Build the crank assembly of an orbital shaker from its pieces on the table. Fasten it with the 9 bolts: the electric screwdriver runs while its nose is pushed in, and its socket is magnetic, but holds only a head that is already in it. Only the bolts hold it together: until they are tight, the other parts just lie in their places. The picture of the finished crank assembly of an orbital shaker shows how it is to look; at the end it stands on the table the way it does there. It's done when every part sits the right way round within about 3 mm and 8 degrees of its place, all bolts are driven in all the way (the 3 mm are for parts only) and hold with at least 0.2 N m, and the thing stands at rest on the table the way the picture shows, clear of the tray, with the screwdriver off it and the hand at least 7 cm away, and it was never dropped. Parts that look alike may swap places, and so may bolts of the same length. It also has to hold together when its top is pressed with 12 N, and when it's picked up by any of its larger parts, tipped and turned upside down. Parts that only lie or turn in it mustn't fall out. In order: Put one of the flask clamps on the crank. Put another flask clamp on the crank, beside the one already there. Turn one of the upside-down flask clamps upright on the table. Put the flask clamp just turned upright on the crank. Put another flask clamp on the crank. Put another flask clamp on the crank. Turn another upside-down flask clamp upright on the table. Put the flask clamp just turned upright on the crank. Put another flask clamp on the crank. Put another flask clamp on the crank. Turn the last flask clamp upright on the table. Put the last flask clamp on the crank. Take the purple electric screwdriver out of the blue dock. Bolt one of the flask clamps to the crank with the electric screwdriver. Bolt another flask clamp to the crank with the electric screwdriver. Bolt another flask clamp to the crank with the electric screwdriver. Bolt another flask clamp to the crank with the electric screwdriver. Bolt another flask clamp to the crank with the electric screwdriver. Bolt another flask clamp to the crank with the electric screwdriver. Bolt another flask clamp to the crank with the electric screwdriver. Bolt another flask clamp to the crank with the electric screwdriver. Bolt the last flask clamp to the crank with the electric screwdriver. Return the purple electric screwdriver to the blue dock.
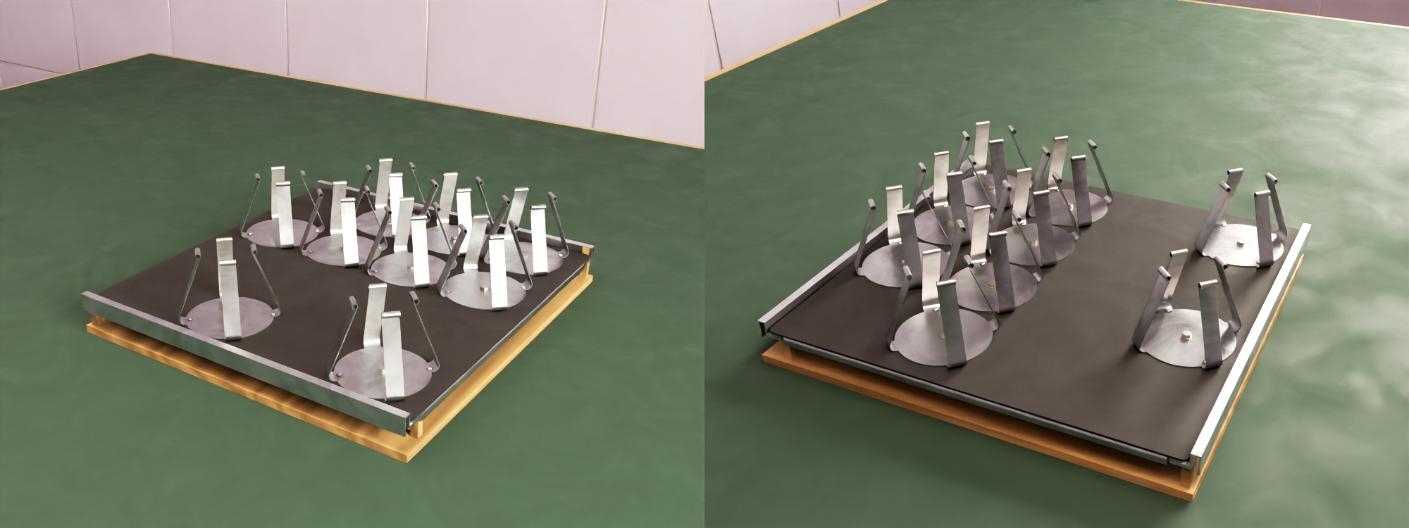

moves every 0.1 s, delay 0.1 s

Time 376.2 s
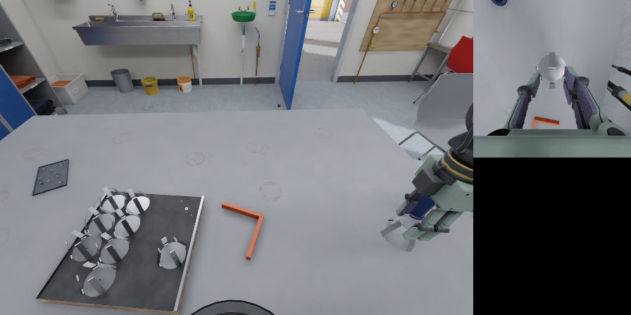C542 R588596308501600499493499400043e578547219

R445501514501490501500
R444500515501490501500
R444499515500490501500e509503528
R445500515500490501500e512509534
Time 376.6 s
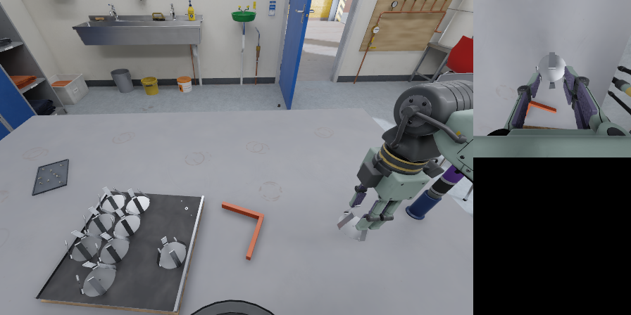C542 R565596313501600500508500400043e579544225

R445500515500490501500
R444499514500490501500
R444499513500491501500e499494541
R445500513500491501500e502506549
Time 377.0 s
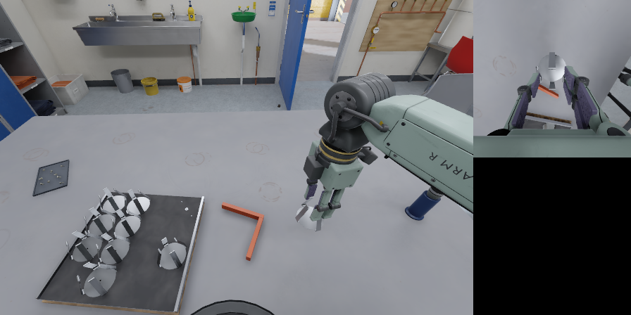C542 R541596320501600499522499403043e582545240

R446501513500490501500e499505552
R447501513501490501500
R446501513501491501500e489500554
R444501513500490500500e485505560
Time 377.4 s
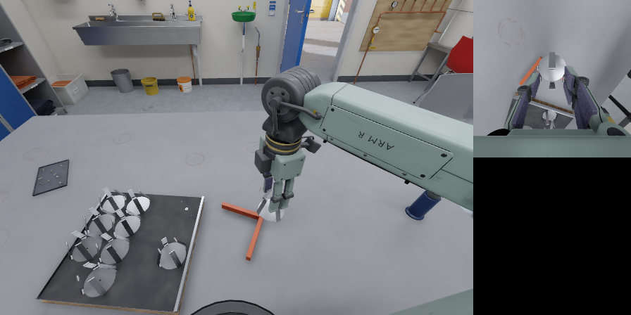C542 R518596325501600500536499407043e580544261

R446501514500490501500
R446500514500491501500e475503557
R446499512500491501500e472508558
R445500512501490501500
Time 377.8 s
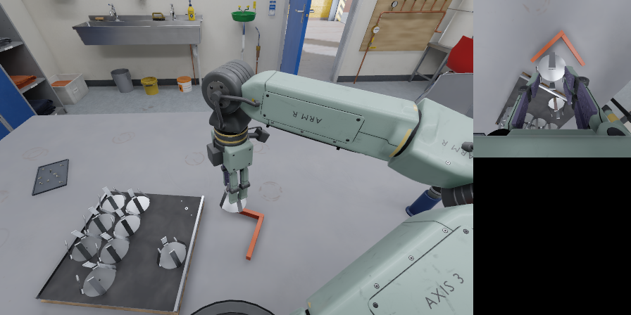C542 R494596331501600499549499413043e572544286

R446499512501490500500
R449503511501491500500e461499541
R454512511500492501500e466519542
R469523508500495501500
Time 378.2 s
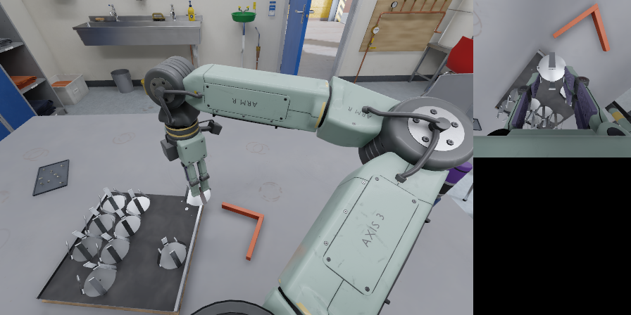C542 R471597336501600499561499421043e555544307

R485531504501497501500e491521516
R497530501
R501522500
R501513500
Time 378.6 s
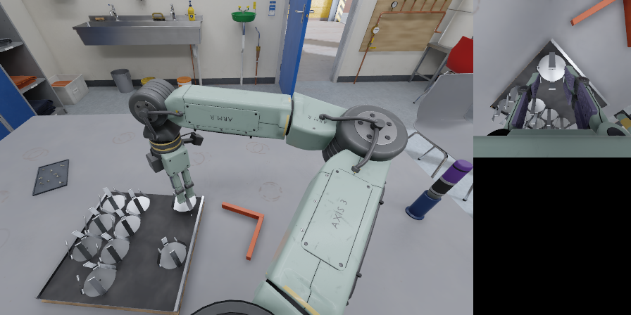C542 R462608338500600500565500424043e550553316

R501507500
R501503501
hold
R500500500
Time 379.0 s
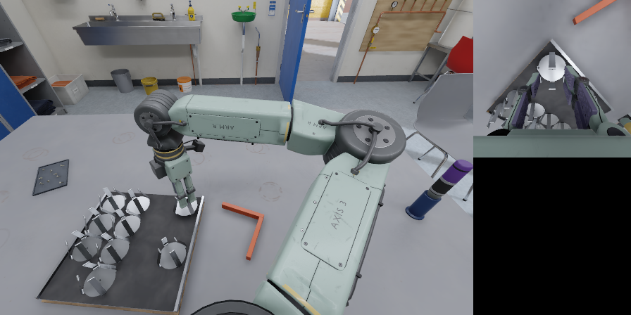C542 R463612338500600500565500424043e550554316

hold
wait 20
R500503500499501500500
R500507500499501501500
R500507500499501501500
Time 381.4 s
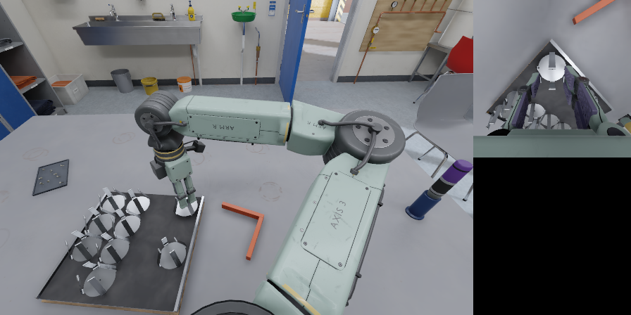C542 R463613338500600499564499423043e550554316

R500505500
R500503500
R500502500
R500502500
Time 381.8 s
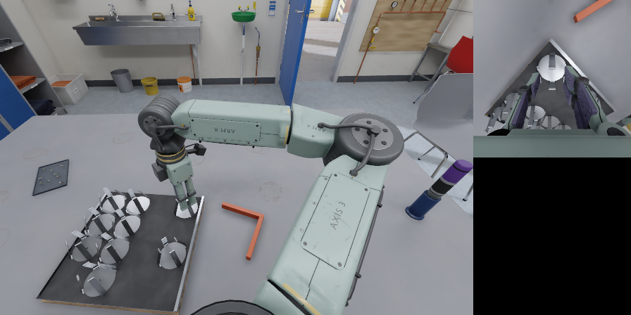C542 R463615338499600499564500423043e551556316

R500503499
hold
hold
hold
hold
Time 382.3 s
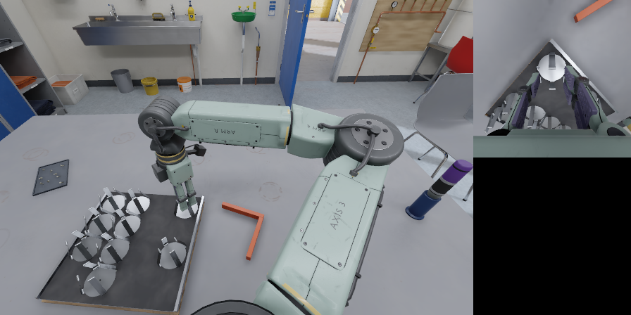C542 R463615338499600499564500423043e551556317

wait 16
R500502500500500500514
R500502500500500500513
hold
hold
hold
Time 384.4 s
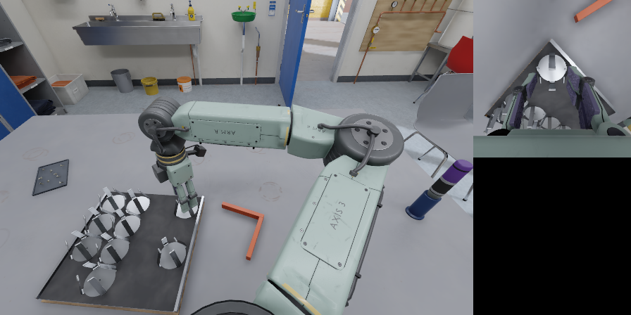C542 R463616338499600499564500423056e551556316

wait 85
R500495500
R500487500
R503474499
R507462499499502501500
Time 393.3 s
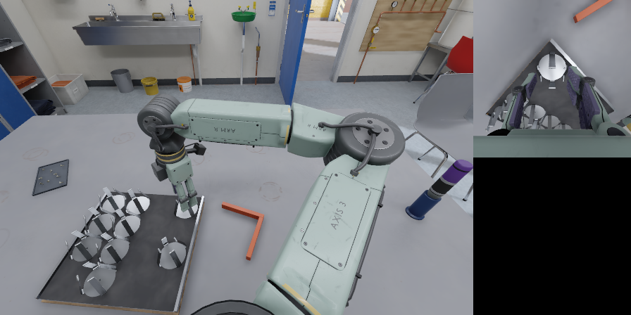C542 R463613338499600499564500423056e551555316

R520464497499507503500
R535474495499512504500e533500471
R545486495499516505500
R548494495499518506500
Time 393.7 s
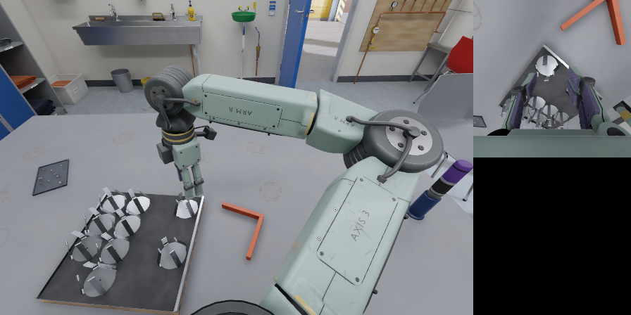C542 R471599337495600499556502417056e558551308

R549497494499518506500
R548496492498517506500
R550496492498518506500e532519449
R549496493499518506500
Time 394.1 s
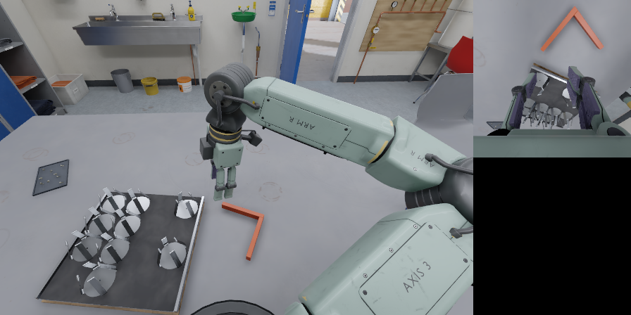C542 R492597334485599500532505406056e576556288

R548496492499517506500
R549496492498518506500
R548496493498517506500
R549495493498518506500
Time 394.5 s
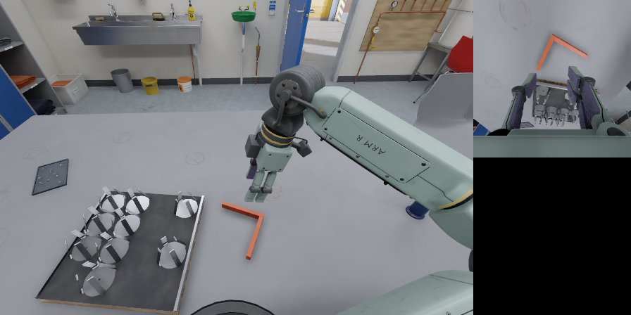C542 R512595331476597504506505400056e585563266

R548494493499517506500e506515460
R549494494499518506500
R549495494500518506500
R549495492500518505504
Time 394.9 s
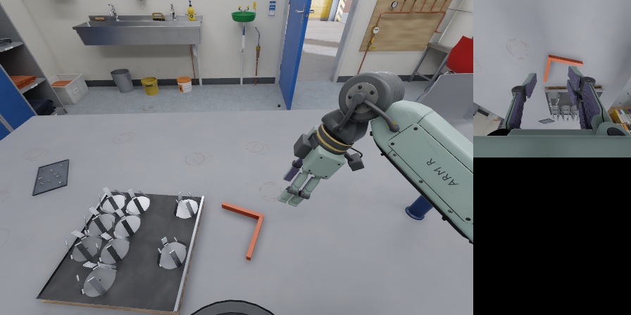C542 R533593328468594510479503402056e588571247

R549495492501518505500
R549496492502517505500
R550497493503518504500e496513471
R549496493504518503500
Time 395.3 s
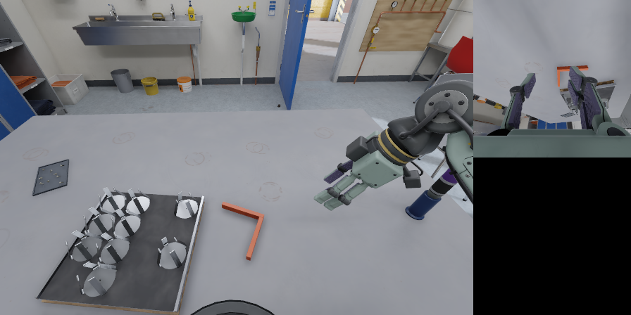C542 R555591324464591520454502411060e587575231

R550496494505518503500
R548495495506517503500
R548495495506517503505
R549496493505518504504
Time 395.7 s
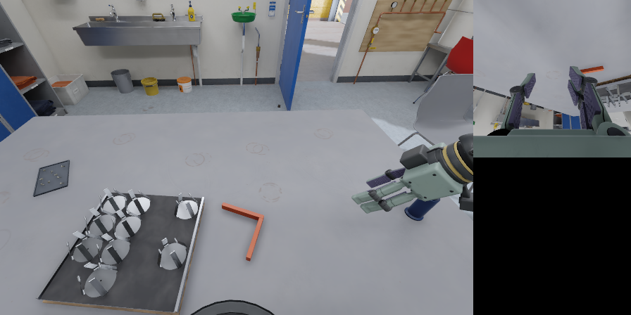C542 R576590321466587536432504426060e585580221

R550496493505518504500
R550496493506518503500
R549495493506517503500e497506491
R550494491505517503504
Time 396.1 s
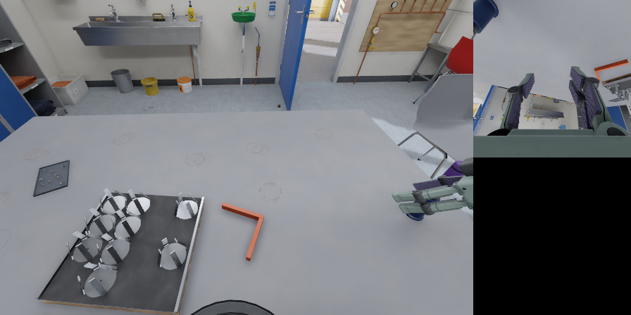C542 R597588318473582551415505447064e583583215

R551493492505518503500
R551493494506519503504
R549496496506518503500
R547498498505517503500
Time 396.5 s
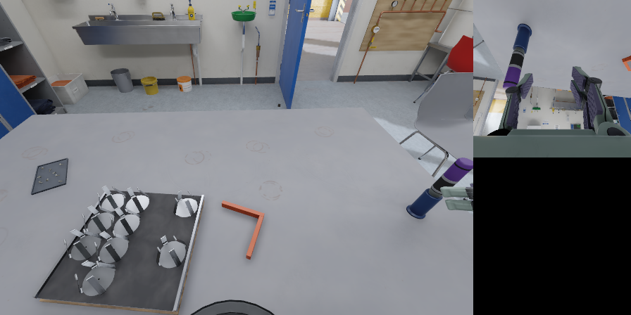C542 R619583315483576563404503471070e582581213

R538503509504514503500
R525509523503510502500
R512511527502506500500
R503509522
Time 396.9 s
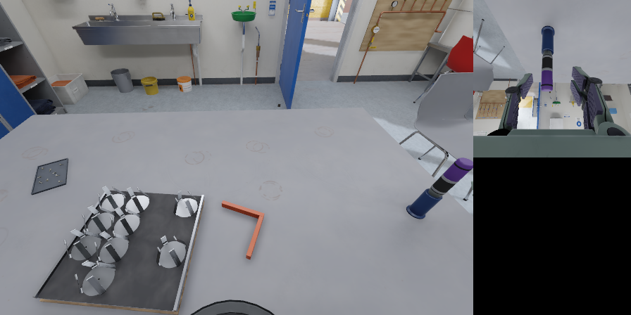C542 R635584318493571570400499491069e584581217

R499505512
hold
R499500501500500500500
hold
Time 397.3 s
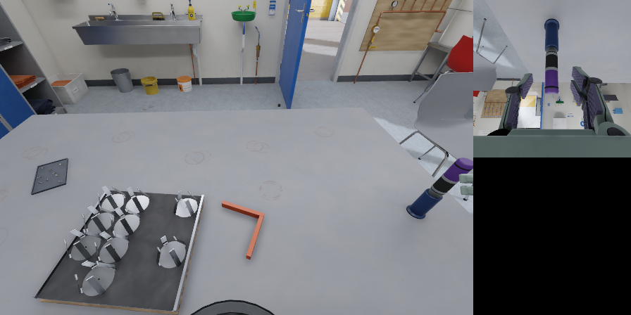C542 R636586324495571571400500493069e585582219

hold
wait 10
R500500500500500500497
R500503504
R499508509500500500494
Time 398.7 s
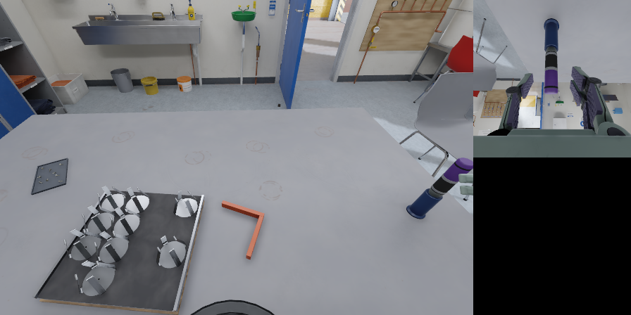C542 R636586324495571571400500493066e585582219

R499515516
R499522523
R499525525
R498524522
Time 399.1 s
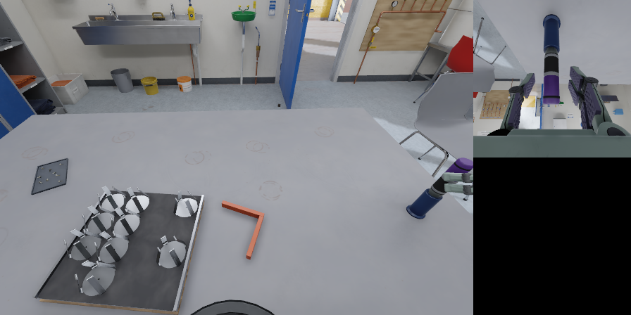C542 R635594332495571570400500493062e586584223

R498518516
R499511512
R499507508
R499504505
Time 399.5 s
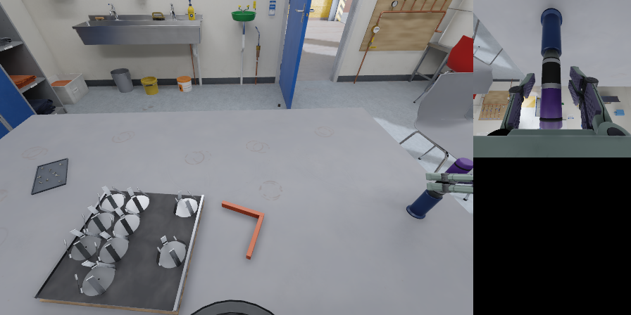C542 R635601338495571571400500493062e586588227

R500502502
hold
hold
R500500500500500500460
R500500500500500500460
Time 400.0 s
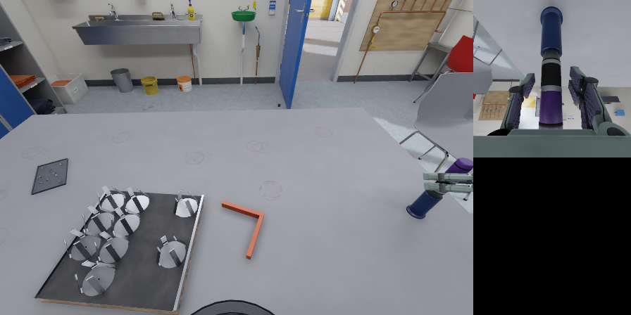C542 R635602339495571571400500493062e586588228

R500500500500500500460
R500500500500500500464
hold
hold
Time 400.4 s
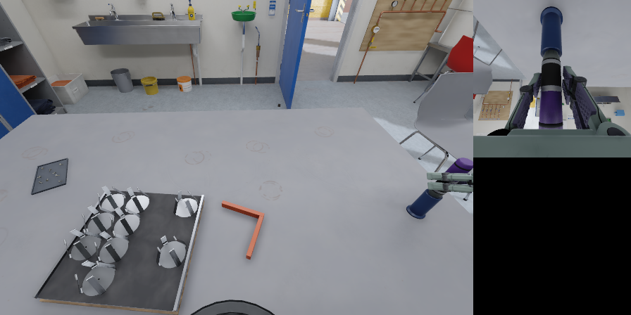C542 R635602339495571571400500493034e586588228

hold
hold
hold
hold
